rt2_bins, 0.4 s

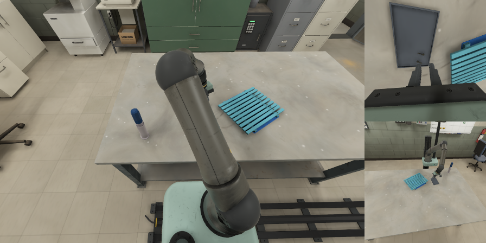R 553 5 62, -16 -30 -94, 36 -91 23, 18. Base. Camera 5 149 673, 57 -1 -82, -2 -100 0

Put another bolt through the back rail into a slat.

0 120 131 122 107 195 201 213 128 128 128
